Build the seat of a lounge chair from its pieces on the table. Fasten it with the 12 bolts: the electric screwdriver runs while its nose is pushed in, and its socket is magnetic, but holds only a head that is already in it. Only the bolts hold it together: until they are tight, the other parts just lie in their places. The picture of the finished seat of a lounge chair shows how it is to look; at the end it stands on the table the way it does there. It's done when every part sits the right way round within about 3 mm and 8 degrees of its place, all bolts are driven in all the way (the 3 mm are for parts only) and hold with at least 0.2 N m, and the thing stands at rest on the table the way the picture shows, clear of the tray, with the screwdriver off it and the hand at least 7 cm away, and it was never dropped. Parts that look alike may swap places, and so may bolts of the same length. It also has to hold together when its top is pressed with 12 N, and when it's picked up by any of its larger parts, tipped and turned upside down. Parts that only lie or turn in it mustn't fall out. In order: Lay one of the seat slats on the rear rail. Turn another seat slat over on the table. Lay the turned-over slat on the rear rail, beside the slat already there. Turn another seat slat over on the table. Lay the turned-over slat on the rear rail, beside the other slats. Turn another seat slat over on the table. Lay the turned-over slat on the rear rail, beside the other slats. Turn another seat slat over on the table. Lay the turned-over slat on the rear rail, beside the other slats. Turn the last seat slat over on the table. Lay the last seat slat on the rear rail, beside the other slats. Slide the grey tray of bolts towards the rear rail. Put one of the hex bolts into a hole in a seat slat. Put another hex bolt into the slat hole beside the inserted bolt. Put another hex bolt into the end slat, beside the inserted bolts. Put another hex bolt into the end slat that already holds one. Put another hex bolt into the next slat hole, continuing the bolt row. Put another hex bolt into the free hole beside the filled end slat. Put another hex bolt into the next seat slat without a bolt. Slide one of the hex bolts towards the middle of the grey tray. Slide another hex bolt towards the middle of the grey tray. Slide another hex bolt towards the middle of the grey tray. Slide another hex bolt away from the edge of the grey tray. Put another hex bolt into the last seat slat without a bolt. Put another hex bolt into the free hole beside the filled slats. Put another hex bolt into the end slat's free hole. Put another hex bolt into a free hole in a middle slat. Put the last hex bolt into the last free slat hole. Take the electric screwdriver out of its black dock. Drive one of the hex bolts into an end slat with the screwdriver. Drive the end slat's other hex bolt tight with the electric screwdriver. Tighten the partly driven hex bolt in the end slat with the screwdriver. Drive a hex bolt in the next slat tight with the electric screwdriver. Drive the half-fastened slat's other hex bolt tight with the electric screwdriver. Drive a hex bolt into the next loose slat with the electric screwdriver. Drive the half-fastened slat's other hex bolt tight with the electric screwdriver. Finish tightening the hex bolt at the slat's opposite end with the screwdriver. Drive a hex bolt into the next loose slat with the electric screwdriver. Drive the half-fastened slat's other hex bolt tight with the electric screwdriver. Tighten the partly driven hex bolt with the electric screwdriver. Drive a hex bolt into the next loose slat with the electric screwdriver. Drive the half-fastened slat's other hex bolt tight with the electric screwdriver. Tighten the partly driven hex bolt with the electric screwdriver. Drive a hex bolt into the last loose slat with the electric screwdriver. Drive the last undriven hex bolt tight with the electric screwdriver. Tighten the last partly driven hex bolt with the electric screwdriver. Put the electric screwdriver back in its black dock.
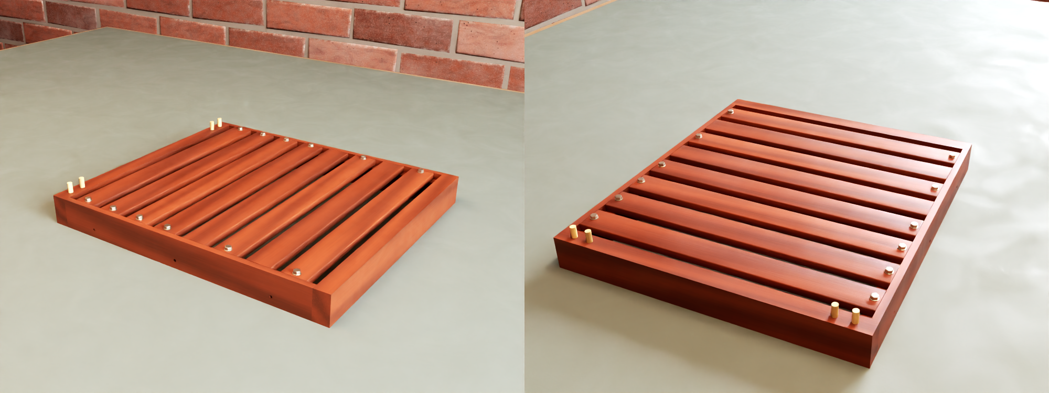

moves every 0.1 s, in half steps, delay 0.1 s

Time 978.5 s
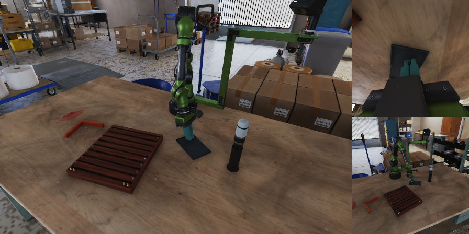C533 R517641422521597485558500581006e511519470

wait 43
R500500500500498500500
R500500500500490500500
R501498498501478503500
R501498494501464503500
R500500491501452503500
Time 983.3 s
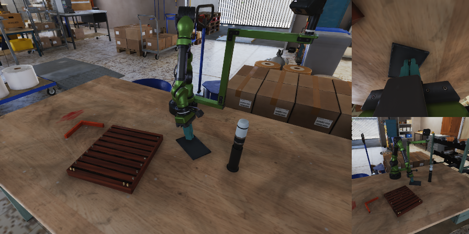C533 R517641422521597487551500586006e511519469

R499500493501444503500
R499500493502440501500
R497500494503442499500
R498502492501444498500
R499504493499448497500
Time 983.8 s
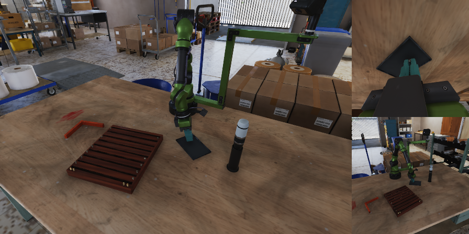C533 R517641420524597500501500600006e510521463

R498506495500458496500
R498510495499474497500
R499512497501486498500
R500510500500494500500
R500506500
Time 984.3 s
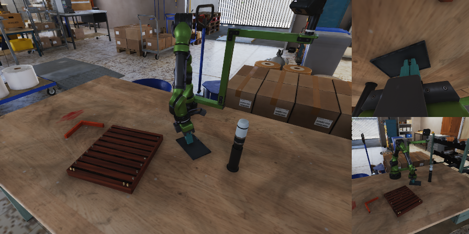C533 R517643418525597509468500595006e508524458

hold
R502502501500500500515
R500502500500500500507
R500500500
hold
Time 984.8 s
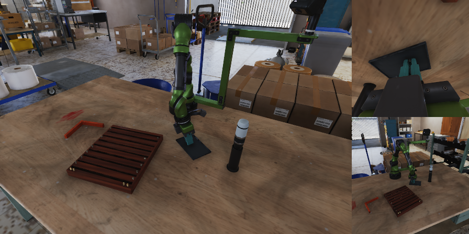C533 R517644418524597508467500594016e508524457

R500500500500500500497
R500500500500500500497
hold
hold
hold
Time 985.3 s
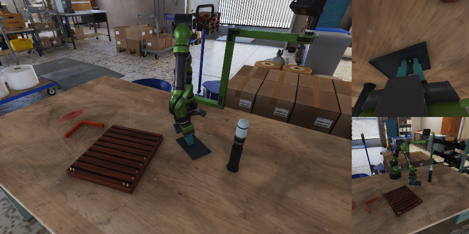C533 R517644418524597508467500594018e508524457

hold
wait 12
R500496500
R500486500502500496509
R500472500505500491500
R501460498508500481500
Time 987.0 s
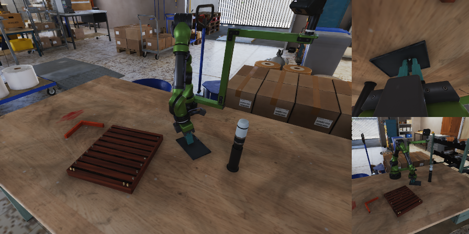C533 R517642418526596509467500594014e507524458

R502452496512500470500
R502454496515500458500
R500470496518500449500
R498488495518500446500
R498506495517500452500
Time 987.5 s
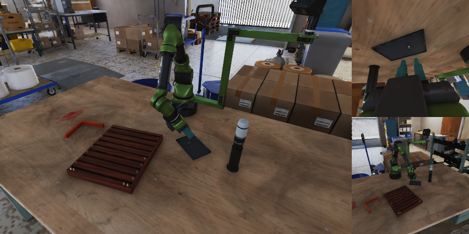C533 R517631417558578521467499594022e499526456

R500518496512502461500
R501520498508502472500
R500516500506500485500
R500508500503500495500
hold
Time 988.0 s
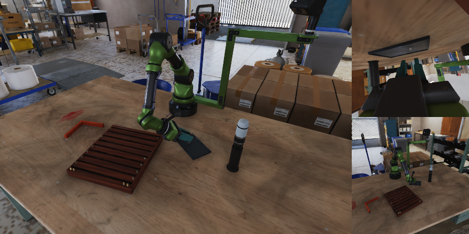C533 R517635417577557527467500594022e486539445

hold
R500500500500500500500
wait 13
R500500500500500500489
R499504502
R496506503
R496510503500498500500
R498516504
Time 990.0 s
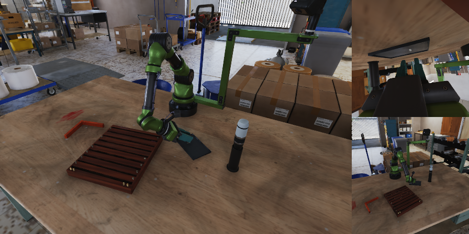C533 R516636417578557527467500594022e485540444

R501518503
R500518504500498500500
R498516504
R499512502
R500508500
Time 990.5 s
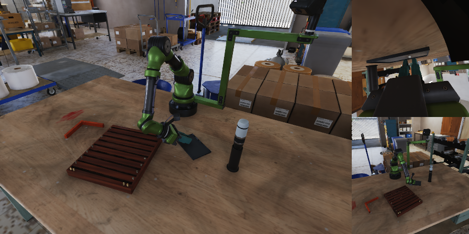C533 R516641418577557529465500594011e484543442

R498508499
R498508499
R500506500
hold
R502502501500500500489
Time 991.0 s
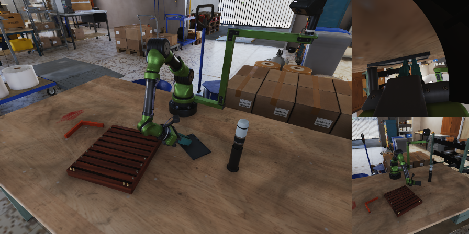C533 R516642418577557528466500594011e483544441

hold
R499502502
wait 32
R500500500
R501494503
R501484503499500502500
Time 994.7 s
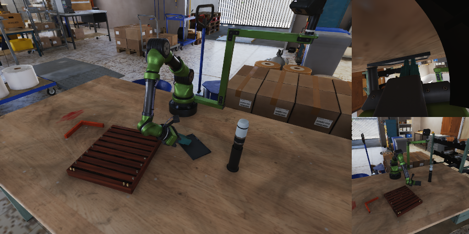C533 R516642418577557528466500594006e483544441

R500472500496500503500
R494464494492500507500
R483458489486498513500
R472458480477498522500
R463460476469498529500
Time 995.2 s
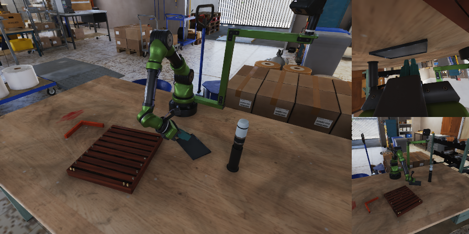C533 R514634417573563525465504594006e487536447

R455464474465496536500
R452470472464494542500
R449478473465492545500
R447488476468490547500
R443496479472490548500
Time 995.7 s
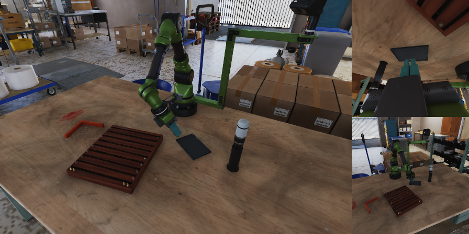C533 R502625409545589502456520588006e497523463

R441500480475490550500
R437506482479488552500
R436510484483488552500
R443514488488490548500
R453516491491492543500
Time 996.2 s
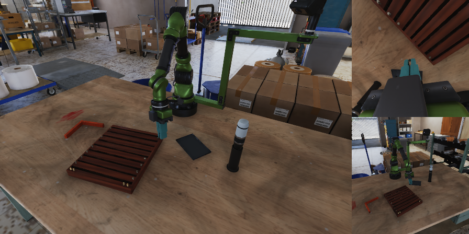C533 R485626404500599483438513578006e504519470

R467516494495494531500
R480512496496496520500
R489506499499498511500
hold
hold
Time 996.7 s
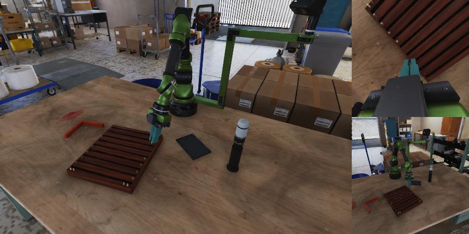C533 R477629402475594477432500574006e509520467

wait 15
R500502500
R498508499
R498516499
R498524499
R500528500
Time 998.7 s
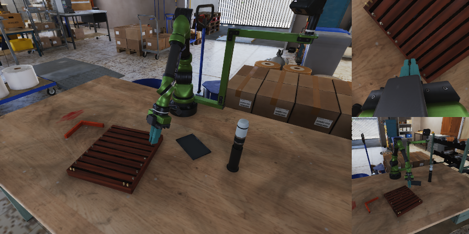C533 R476631402475594477432500574006e508520466

R500522500
R500512500
R499506502
hold
hold
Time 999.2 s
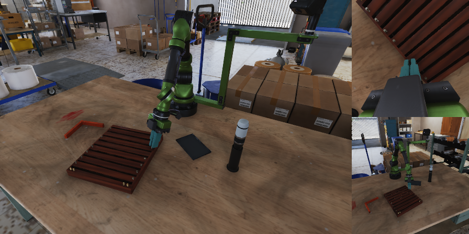C533 R476636402475594477432500574006e508522462

R500500500
R500502500
hold
R500502500
hold
R500502500
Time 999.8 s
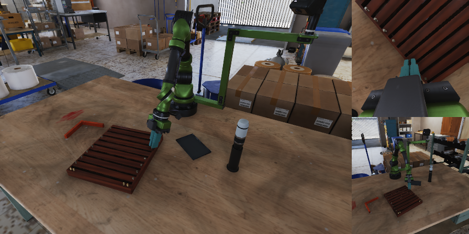C533 R476636403475594477432500574006e508522461

R498504499
hold
R500502500
hold
hold
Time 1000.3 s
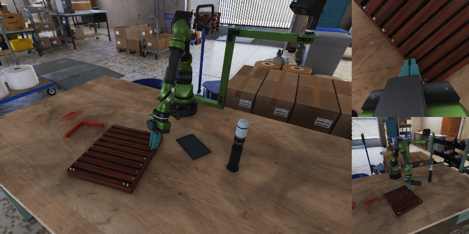C533 R476637402475594477432500574006e508522461

hold
hold
hold
hold
R500500500500500500514
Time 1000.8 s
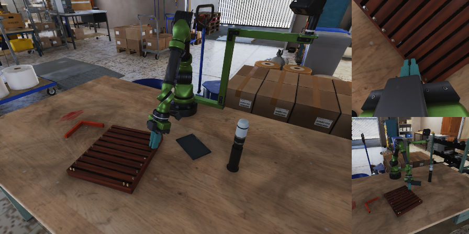C533 R476637402475594477432500574006e508522461

R500500500499500502505
hold
R500500500500500500500
hold
hold
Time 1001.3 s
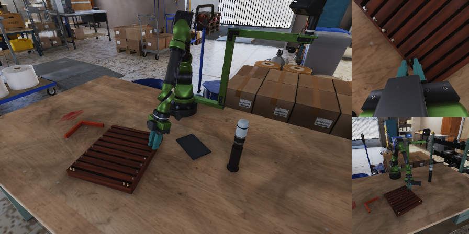C533 R476637403475594477433500574020e509522461

hold
hold
hold
hold
hold
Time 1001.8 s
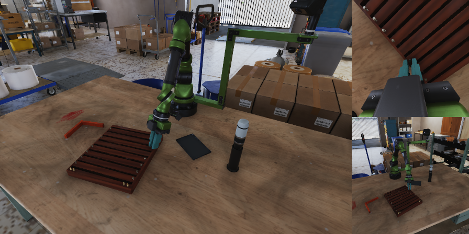C533 R476637402475594477433500574011e509522461

hold
hold
hold
hold
hold
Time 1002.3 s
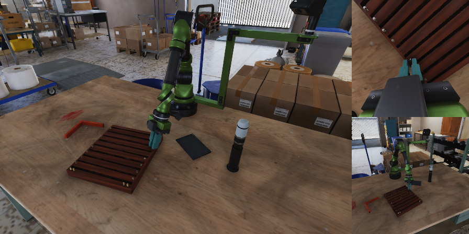C533 R476637402475594477432500574011e509522461

hold
hold
hold
hold
hold
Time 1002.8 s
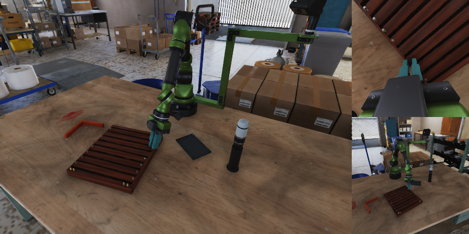C533 R476637402475594477432500574011e509522461

hold
hold
hold
hold
hold
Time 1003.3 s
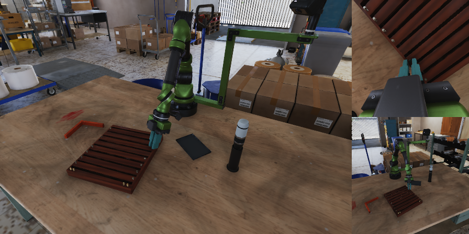C533 R476637402475594477432500574011e509522461

hold
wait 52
R500496500
R500490500
R501480498
R502466496500500500540
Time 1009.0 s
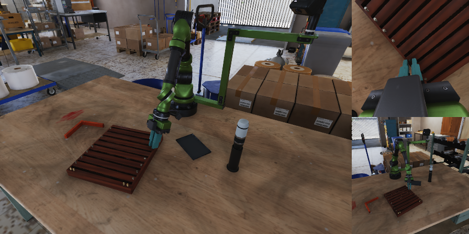C533 R476636402475594477432500574011e509522462

R506450494498494499540
R510438490498490499540
R518424483496486498540
R527412478495480497534
R534408475495474497500
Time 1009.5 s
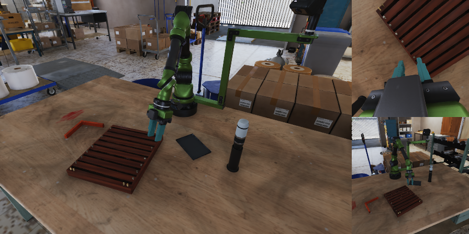C533 R479621400477594474427502569042e509518473

R537406470495472497500
R539408469493468496500
R546414470493466496500
R551418468493464496500
R556418467490460497500
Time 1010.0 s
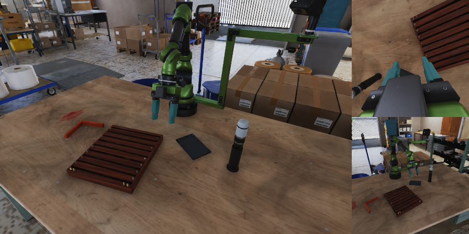C533 R490595392489592463411508545062e510515485

R563420468488458496500
R569424469487456495500
R575430470484452496500
R580438468482450495500
R586450471482448495500
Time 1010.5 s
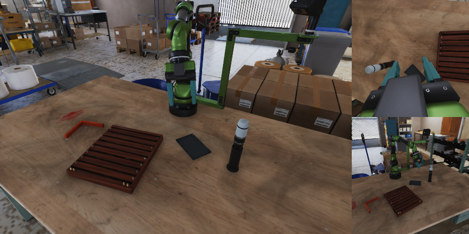C533 R508574384510587452401514504062e511515488

R593464475480446496500
R596480477478446495500
R599498480476446494500
R600514487474448493500
R598526495474452493500
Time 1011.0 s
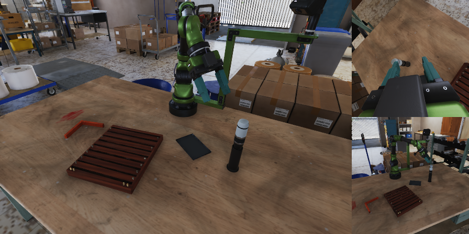C533 R534565377540576449413514452062e511515483

R591540499476456494500
R585554502478460495500
R572560505482468495500
R558558506485474494500
R541548504488480496500
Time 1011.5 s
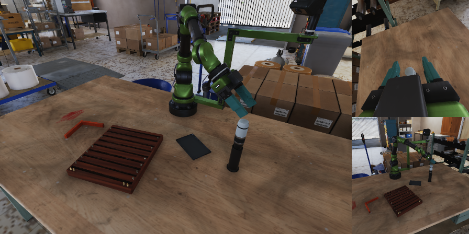C533 R559577376563563455440504420062e512517475

R526532502494488499500
R513516500496494498500
hold
R500502500
hold
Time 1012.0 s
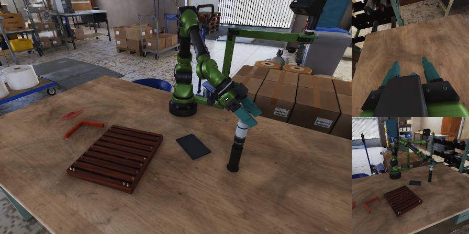C533 R565585377570559459449500414062e511519470

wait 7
R500502500500500500496
R501510498
R501524498
R499540497500500500506
R498554499
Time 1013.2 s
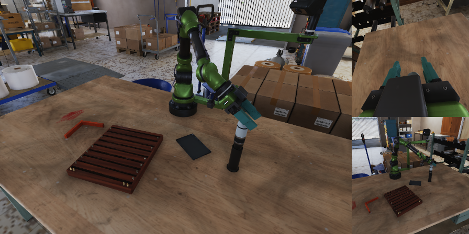C533 R566589376570559459449500414058e511519468

R500556500
R500552500
R500542500
R500532500
R501520498
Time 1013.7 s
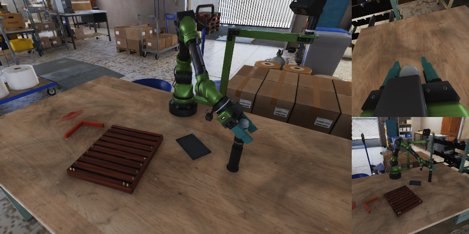C533 R566603376570559459449500414058e510522461

R500512500
R500506500
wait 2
R500500500500500500460
R500500500500500500460
R500500500500500500460
hold
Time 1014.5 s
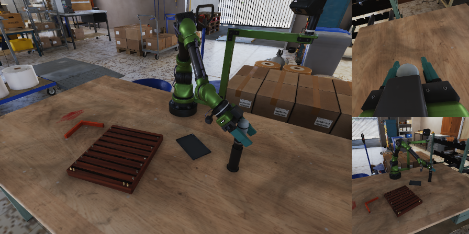C533 R566605376570559459449500414058e509523459

hold
R500500500500500500460
R500500500500500500490
R500500500500500500490
R500500500500500500490
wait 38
R500492500
R500482500
